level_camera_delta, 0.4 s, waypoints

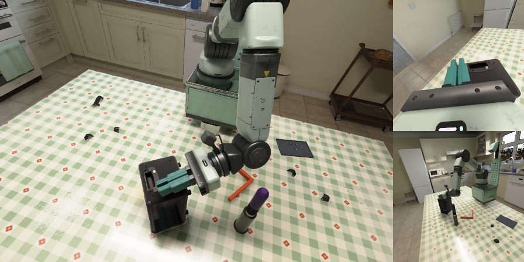R -39 410 227, -90 27 -35, -36 0 93, 6. Camera 651, 6 70 71, 100 -9 0

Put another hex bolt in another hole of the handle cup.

R486508529499500500494
